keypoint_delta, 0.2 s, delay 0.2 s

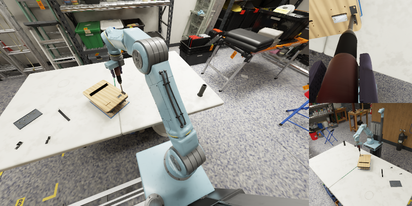R -223 400 575, -3 100 -5, 59 6 81, 47. Base. Camera 673, 0 78 62, 100 0 0

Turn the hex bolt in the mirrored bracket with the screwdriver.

R499502499
